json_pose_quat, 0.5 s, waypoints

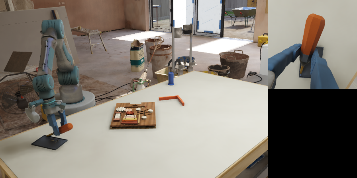R 502 -348 67, 19 5 -98, 22 -97 -1, 33. Base. Camera 1688 -879 713, -71 62 -34, 67 74 -5
{"arm": {"position": [0.502, -0.348, 0.067], "rotation": [0.013, -0.989, -0.112, -0.095], "gripper": 0.033}, "base": [0.000, 0.000, 0.000]}

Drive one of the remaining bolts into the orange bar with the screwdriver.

{"arm": {"position": [0.501, -0.347, 0.053], "rotation": [0.005, -0.993, -0.112, -0.041], "gripper": 0.020}, "base": [0.000, -0.001, 0.000]}
